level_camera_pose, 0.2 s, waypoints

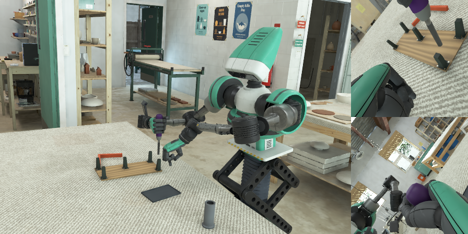R 1 425 1537, 96 -12 -27, -28 -8 -96, 0, tips 35 63 103, 20 35 71, 5 36 68, -9 33 62, -22 32 59. L 8 602 1433, 0 100 -1, 100 0 -2, 0, tips 21 -44 81, 17 -48 125, 6 -43 74, -10 -40 66, -22 -39 60. Base. Camera 686, 1 25 97, 100 -5 0
R500606634596488473472492404000t500500500i500500500m500500500r500500500l500500500 L502650608500600499600500498000t500500500i500500500m500500500r500500500l500500500 B500500500

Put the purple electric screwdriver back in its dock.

R499605630596488473472492404000t499502499i501510484m501509488r499512493l500509491 L502649604500600504600500506000i500500501m501500500
